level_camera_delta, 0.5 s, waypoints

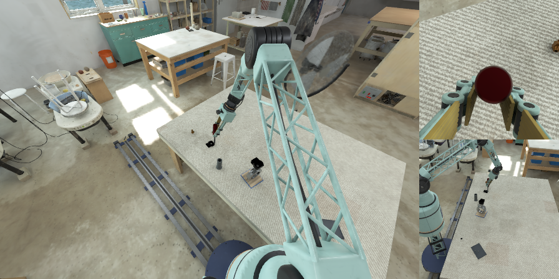R 45 865 796, -38 92 -11, -25 1 97, 34. Base. Head 12 50. Camera 1014, 0 77 64, 100 0 0

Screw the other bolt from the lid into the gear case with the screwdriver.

R500502500500500500486
